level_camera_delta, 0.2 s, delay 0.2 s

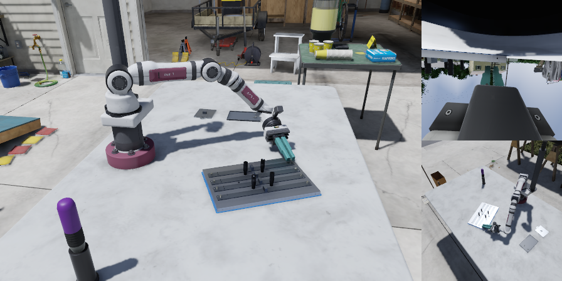R 246 559 941, 22 28 -93, 97 -1 23, 6. Camera 1355, -1 46 89, 100 3 0

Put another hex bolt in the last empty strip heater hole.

R500502501500500500494
